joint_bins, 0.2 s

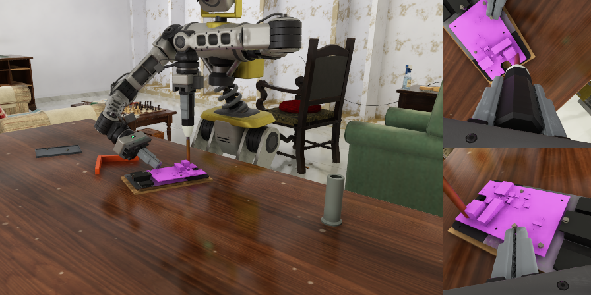R joints 46 15 -65 68 -74 59 -80, 427 90 797, -22 84 -50, 97 26 0, 2. L joints 98 44 -97 126 -86 85 14, 340 137 944, 0 0 -100, -92 -39 0, 34. Torso joints 391. Base. Camera 1193 1008 1194, -73 -63 -28, -66 75 2

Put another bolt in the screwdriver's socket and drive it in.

127 127 128 126 128 128 126 0 128 128 128 128 128 128 128 3 128 128 128 128
